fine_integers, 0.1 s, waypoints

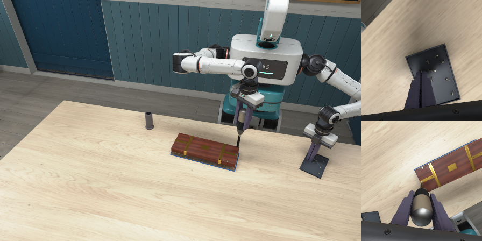R 428 -68 233, -1 1 -100, -65 -76 0, 37. L 336 282 15, 0 0 -100, 56 83 0, 2. Base. Camera 1331 -130 938, -76 -17 -62, -22 97 0
42806,-6823,23346,-29420,10908,170,3711,33554,28211,1504,-9271,-29976,-13,154,0,0,0

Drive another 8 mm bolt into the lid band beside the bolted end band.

42789,-6771,23431,-29419,10915,173,0,33495,28212,1449,-9114,-30064,-63,37,21,-10,-3
